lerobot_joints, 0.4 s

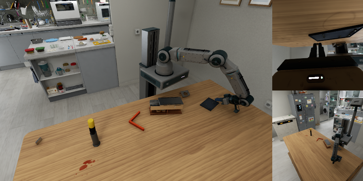R joints -17 76 3 65 20 90 19, 474 231 42, -81 13 -58, -16 -99 0, 6. Torso joints 572. Base. Camera 825 -843 811, -66 46 -59, 58 81 -2
{"j1.pos": -17.4, "j2.pos": 75.7, "j3.pos": 2.5, "j4.pos": 65.3, "j5.pos": 20.4, "j6.pos": 90.0, "j7.pos": 18.6, "grip.pos": 6, "t1.pos": 572.1, "forward.pos": 0.0, "left.pos": 0.0, "turn_left.pos": 0.0}

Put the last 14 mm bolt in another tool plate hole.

{"j1.pos": -17.3, "j2.pos": 71.9, "j3.pos": 2.7, "j4.pos": 67.7, "j5.pos": 20.4, "j6.pos": 91.4, "j7.pos": 19.3, "grip.pos": 0, "t1.pos": 572.1, "forward.pos": -0.1, "left.pos": 0.0, "turn_left.pos": 0.0}
